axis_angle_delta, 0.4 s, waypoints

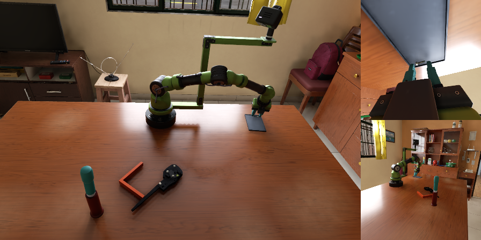R -36 562 24, -41 9 -91, -22 -98 0, 31. Camera 1037 26 797, -79 7 -61, 4 100 5

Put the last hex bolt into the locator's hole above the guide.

position: -0.1 0.0 -0.6
